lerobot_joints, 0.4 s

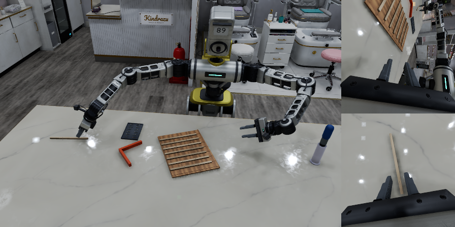R joints 87 68 -101 52 -117 67 -104, 459 -712 44, 7 -57 -82, -99 -13 0, 32. L joints 101 55 -117 88 -18 72 -31, 423 159 126, -28 -83 -48, -48 -31 82, 32. Torso joints 287. Base. Camera 1492 -57 940, -82 -12 -57, -15 99 0
{"right_j1.pos": 87.2, "right_j2.pos": 68.0, "right_j3.pos": -101.4, "right_j4.pos": 51.6, "right_j5.pos": -116.5, "right_j6.pos": 66.7, "right_j7.pos": -103.9, "right_grip.pos": 29, "left_j1.pos": 101.4, "left_j2.pos": 54.9, "left_j3.pos": -116.9, "left_j4.pos": 88.1, "left_j5.pos": -17.8, "left_j6.pos": 71.5, "left_j7.pos": -31.1, "left_grip.pos": 29, "t1.pos": 287.1, "forward.pos": 0.0, "left.pos": 0.0, "turn_left.pos": 0.0}

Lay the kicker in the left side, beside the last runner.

{"right_j1.pos": 86.7, "right_j2.pos": 68.0, "right_j3.pos": -101.5, "right_j4.pos": 51.5, "right_j5.pos": -116.3, "right_j6.pos": 66.1, "right_j7.pos": -103.8, "right_grip.pos": 29, "left_j1.pos": 101.4, "left_j2.pos": 54.9, "left_j3.pos": -116.9, "left_j4.pos": 88.1, "left_j5.pos": -17.8, "left_j6.pos": 71.6, "left_j7.pos": -31.1, "left_grip.pos": 29, "t1.pos": 287.1, "forward.pos": -0.1, "left.pos": 0.0, "turn_left.pos": 0.0}
